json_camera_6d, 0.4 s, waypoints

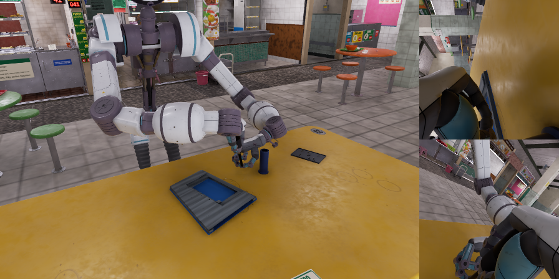R 115 21 1194, 16 72 68, 30 -69 66, 24, tips 22 31 153, 35 74 155, 9 77 154. L 146 125 1285, -27 84 -48, 94 12 -32, 0, tips 25 -51 133, 28 -66 134, 9 -56 81. Base. Camera 1458, -3 -91 -42
{"right": {"position": [0.115, 0.021, 1.194], "rotation": [-0.940, -0.100, 0.328, 0.303, -0.687, 0.660], "gripper": 0.024, "thumb": [0.022, 0.031, 0.153], "index": [0.035, 0.074, 0.155], "middle": [0.009, 0.077, 0.154]}, "left": {"position": [0.146, 0.125, 1.285], "rotation": [0.209, 0.536, 0.818, 0.941, 0.118, -0.318], "gripper": 0.000, "thumb": [0.025, -0.051, 0.133], "index": [0.028, -0.066, 0.134], "middle": [0.009, -0.056, 0.081]}, "base": [0.000, 0.000, 0.000]}

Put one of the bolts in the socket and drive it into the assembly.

{"right": {"position": [0.115, 0.020, 1.193], "rotation": [-0.940, -0.100, 0.328, 0.303, -0.686, 0.661], "gripper": 0.009, "thumb": [0.026, 0.064, 0.142], "index": [0.031, 0.058, 0.149], "middle": [0.008, 0.061, 0.147]}, "left": {"position": [0.146, 0.125, 1.285], "rotation": [0.210, 0.535, 0.818, 0.941, 0.118, -0.318], "gripper": 0.000, "thumb": [0.025, -0.053, 0.132], "index": [0.028, -0.064, 0.133], "middle": [0.009, -0.056, 0.080]}, "base": [0.000, 0.000, 0.000]}
